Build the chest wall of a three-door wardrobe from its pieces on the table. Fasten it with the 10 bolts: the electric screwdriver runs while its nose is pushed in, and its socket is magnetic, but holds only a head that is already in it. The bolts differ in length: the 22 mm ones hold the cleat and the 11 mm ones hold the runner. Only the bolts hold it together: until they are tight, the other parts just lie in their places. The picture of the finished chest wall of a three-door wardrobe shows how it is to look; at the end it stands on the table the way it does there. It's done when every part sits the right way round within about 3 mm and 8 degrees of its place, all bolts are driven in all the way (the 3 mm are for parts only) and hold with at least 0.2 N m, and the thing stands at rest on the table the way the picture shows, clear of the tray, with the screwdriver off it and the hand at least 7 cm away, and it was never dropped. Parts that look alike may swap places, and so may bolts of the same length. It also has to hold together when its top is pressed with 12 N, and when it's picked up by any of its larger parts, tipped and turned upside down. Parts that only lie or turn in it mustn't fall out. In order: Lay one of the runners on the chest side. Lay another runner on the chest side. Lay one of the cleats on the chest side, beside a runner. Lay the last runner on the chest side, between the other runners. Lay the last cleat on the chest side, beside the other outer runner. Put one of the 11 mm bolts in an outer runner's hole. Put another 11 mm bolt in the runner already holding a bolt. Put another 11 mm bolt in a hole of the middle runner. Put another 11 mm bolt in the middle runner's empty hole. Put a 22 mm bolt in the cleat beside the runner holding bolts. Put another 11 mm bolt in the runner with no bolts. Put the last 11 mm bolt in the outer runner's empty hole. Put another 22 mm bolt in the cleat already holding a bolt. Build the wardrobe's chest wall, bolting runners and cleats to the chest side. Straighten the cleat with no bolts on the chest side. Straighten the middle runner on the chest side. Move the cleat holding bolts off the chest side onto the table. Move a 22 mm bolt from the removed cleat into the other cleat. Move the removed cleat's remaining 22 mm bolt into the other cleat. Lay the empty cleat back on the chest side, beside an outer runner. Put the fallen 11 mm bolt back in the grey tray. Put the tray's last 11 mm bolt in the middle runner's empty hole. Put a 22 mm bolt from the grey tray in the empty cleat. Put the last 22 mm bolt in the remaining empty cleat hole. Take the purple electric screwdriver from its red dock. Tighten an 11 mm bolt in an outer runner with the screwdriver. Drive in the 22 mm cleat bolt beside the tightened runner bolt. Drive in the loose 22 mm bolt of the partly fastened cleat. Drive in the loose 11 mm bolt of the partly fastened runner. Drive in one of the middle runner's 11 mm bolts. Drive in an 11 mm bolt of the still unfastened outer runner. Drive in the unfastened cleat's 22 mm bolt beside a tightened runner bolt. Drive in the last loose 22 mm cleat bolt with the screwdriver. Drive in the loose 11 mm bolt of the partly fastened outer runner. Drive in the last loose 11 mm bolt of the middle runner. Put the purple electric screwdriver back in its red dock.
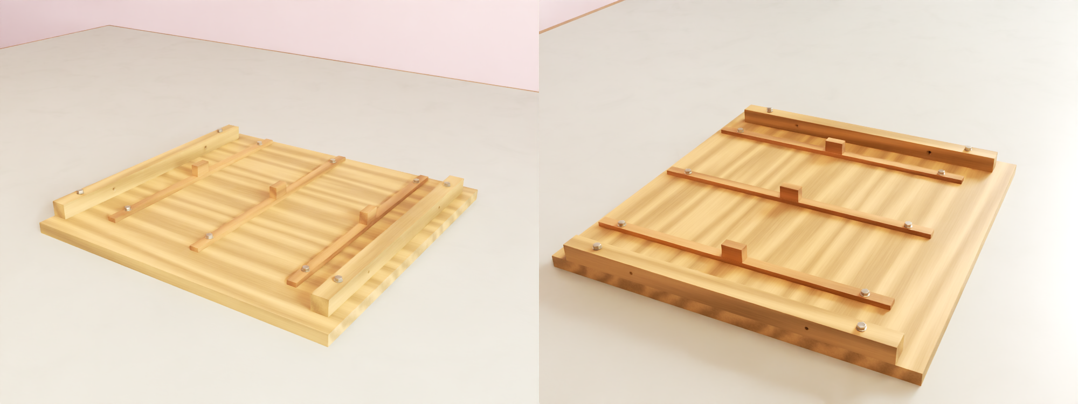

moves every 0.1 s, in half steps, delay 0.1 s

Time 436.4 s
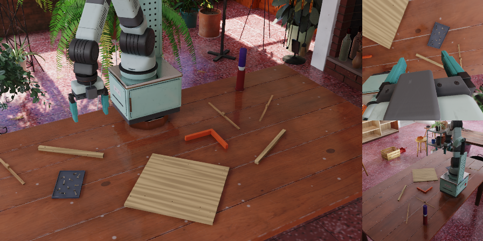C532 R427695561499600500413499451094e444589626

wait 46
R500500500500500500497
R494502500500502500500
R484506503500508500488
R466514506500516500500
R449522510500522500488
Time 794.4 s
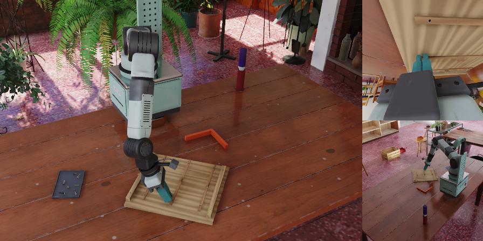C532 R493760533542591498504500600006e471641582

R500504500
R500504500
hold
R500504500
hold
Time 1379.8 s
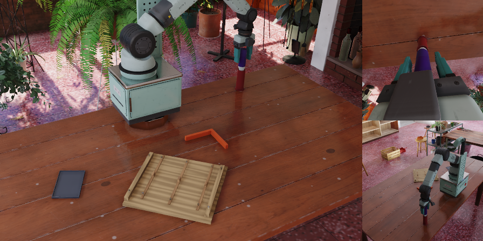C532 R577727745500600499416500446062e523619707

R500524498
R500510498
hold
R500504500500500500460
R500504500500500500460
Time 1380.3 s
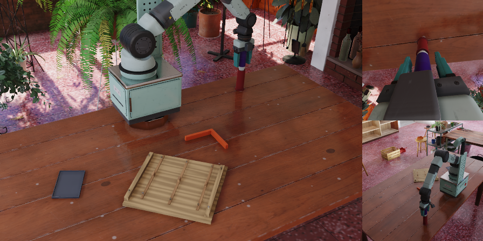C532 R577731745501600499416500446062e525622708

R500504498500500500460
R498504498500500500460
R498504498500500500460
R500504498500500500490
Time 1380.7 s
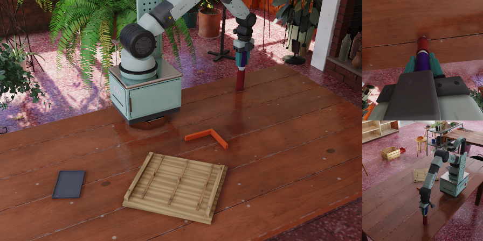C532 R577731745501600500416501446035e525622708

R500504498500500500490
R500504498500500500490
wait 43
Re507504491
Re513506485
Re515506481
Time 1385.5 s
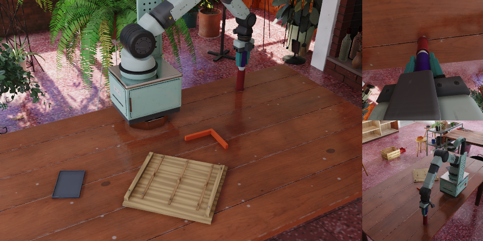C532 R577731745501600500416501446035e525622707

R500496498
R500482498
R500456500
R500430502
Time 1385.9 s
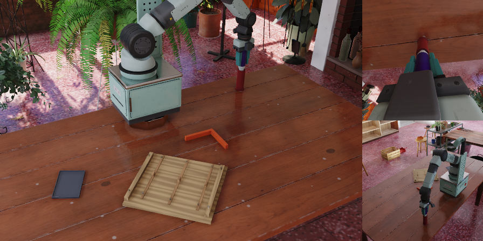C532 R577729745501600500416501446035e527621704

R498414504
R496408502
R496406500
R500406496
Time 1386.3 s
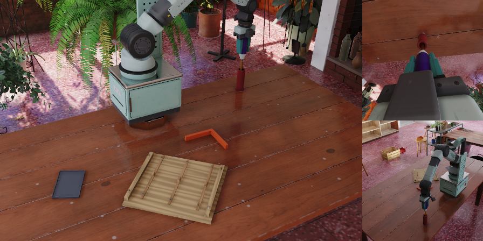C532 R577712745501600500416501446035e521613701

R496422468500498502500
R487446429500494502500
R483470397500492500500
R482482387500492500500
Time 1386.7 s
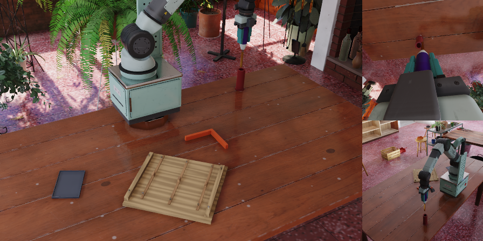C532 R575698735501600500417501444035e516604695

R482492385498492500500
R482500385498492500500
R482502391500492500500
R482500393500492500500
